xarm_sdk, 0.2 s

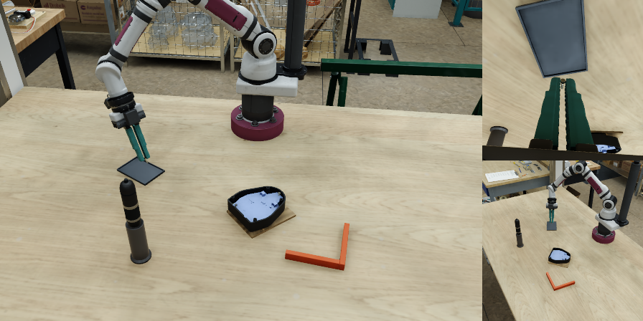R 288 -281 67, 19 30 -93, -72 69 7, 6. Camera 1242 121 795, -79 -11 -60, -14 99 0
arm.set_servo_cartesian([288.2, -281.4, 66.6, 175.4, 20.4, -135.5])
arm.set_gripper_position(63)

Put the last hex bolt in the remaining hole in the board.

arm.set_servo_cartesian([303.4, -255.2, 73.9, 172.2, 15.2, -129.0])
arm.set_gripper_position(0)
